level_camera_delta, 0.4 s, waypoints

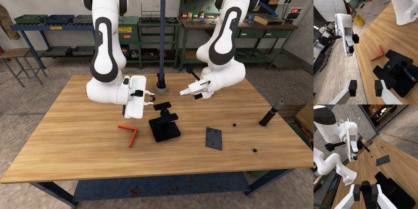R -20 447 509, 98 20 6, -8 63 -77, 19. L 136 440 546, -91 41 -6, 25 65 72, 32. Camera 770, 1 69 72, 100 -1 0

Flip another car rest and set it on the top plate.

R572476497510502481496 L502480466498500544500
